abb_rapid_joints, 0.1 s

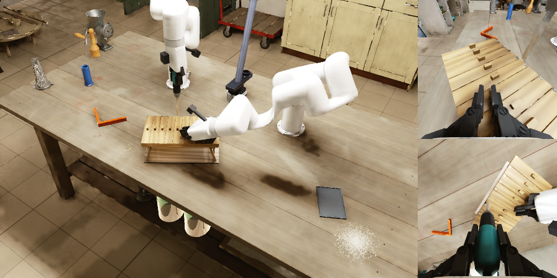R joints 26 -8 12 112 2 76 -118, 402 -55 311, 0 0 -100, 41 91 0, 31. L joints -61 54 81 139 26 15 -104, 486 53 140, 5 -87 -49, -100 -6 0, 12. Camera 1419 793 1126, -63 -42 -65, -56 83 0
T_ROB_R: MoveAbsJ [25.9,-8.1,12.1,112.0,1.5,75.9,-118.2], vmax, fine, tool0;
T_ROB_R: g_MoveTo 31.2;
T_ROB_L: MoveAbsJ [-60.6,53.8,81.1,138.8,25.7,14.7,-103.9], vmax, fine, tool0;
T_ROB_L: g_MoveTo 12.0;

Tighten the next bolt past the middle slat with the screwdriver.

T_ROB_R: MoveAbsJ [25.1,-8.3,10.9,112.6,1.4,75.5,-120.2], vmax, fine, tool0;
T_ROB_R: g_MoveTo 0.3;
T_ROB_L: MoveAbsJ [-60.2,53.6,80.4,138.9,25.7,14.5,-103.9], vmax, fine, tool0;
T_ROB_L: g_MoveTo 12.1;
